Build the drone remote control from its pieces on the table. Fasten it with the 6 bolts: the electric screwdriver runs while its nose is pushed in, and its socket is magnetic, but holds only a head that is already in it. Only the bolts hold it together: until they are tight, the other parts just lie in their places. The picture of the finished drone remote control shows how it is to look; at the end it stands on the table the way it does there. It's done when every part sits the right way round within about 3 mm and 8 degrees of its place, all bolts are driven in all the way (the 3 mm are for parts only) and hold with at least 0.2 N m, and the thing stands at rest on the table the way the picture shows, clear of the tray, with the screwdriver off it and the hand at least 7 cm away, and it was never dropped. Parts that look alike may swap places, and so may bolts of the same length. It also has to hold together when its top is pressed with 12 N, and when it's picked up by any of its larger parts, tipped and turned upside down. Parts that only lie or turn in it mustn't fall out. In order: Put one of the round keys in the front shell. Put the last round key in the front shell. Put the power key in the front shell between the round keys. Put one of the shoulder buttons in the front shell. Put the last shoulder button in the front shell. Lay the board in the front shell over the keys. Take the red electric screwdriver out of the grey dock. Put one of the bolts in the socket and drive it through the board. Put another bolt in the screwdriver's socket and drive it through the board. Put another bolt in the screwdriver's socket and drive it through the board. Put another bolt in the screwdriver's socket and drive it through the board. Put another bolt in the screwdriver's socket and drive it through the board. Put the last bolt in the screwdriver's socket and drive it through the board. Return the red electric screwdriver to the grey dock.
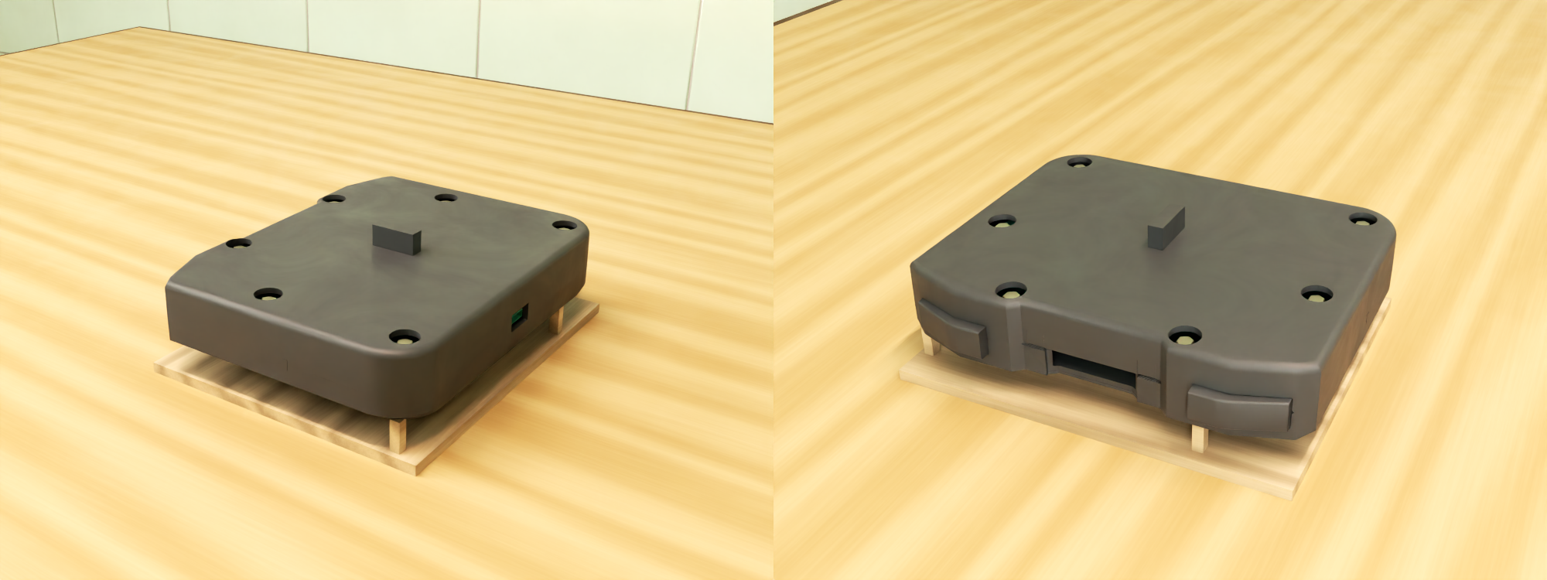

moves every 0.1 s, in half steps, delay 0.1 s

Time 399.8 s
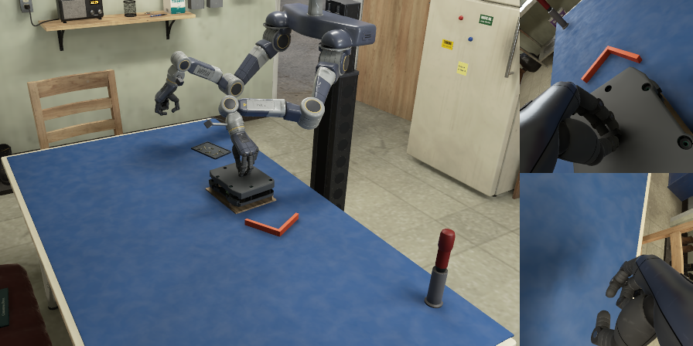C527 R406710797523596517406526480009t518530606i518564608m507543574r490540566l479539559e469690840 L486719680499600495442504581003t515463624i524445625m505444626r490457556l478458551e548676719

hold
hold
hold
hold
hold
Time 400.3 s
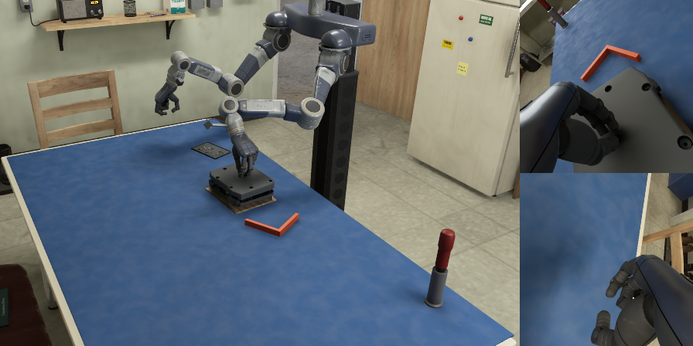C527 R406710797523596517406526480009t518530606i518564608m507543574r490540566l479539559e469690840 L486719680500600495441504581003t515463624i524445625m505444626r490457556l478458551e548676719

hold
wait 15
L500498500
L500500500
L502500502
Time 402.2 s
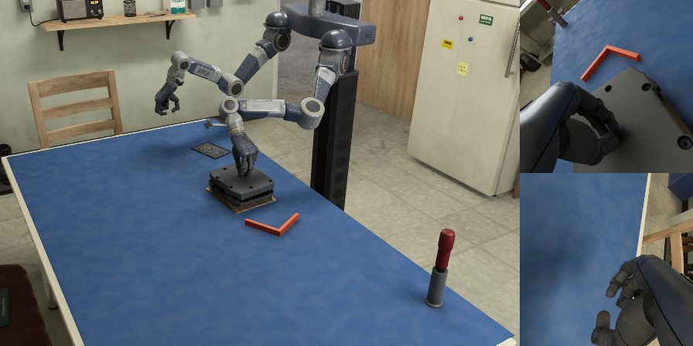C527 R406710797523596517406526480009t518530606i518564608m507543574r490540566l479539559e469690840 L486719680500600495441504581003t515463624i524445625m505444626r490457556l478458551e548676719

L502502502
hold
L500498502
hold
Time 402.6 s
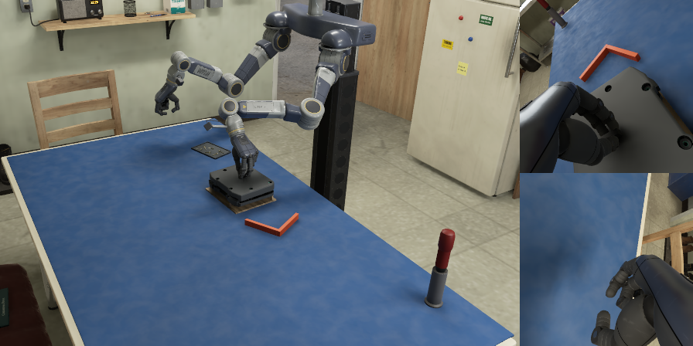C527 R406710797523596517406526480009t518530606i518564608m507543574r490540566l479539559e469690840 L486720680500600495441504581003t515463624i524445625m505444626r490457556l478458551e548676719

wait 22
L502496502
L502498502
hold
L500500502
Le493492497
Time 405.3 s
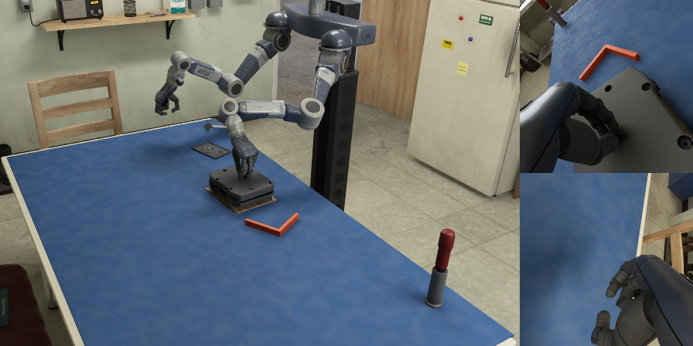C527 R406710797523596517406526480009t518530606i518564608m507543574r490540566l479539559e469690840 L486721680499600495442504581003t515463624i524445625m505444626r490457556l478458551e548677719

L500498502
L500496502500502500500
L501498504
hold
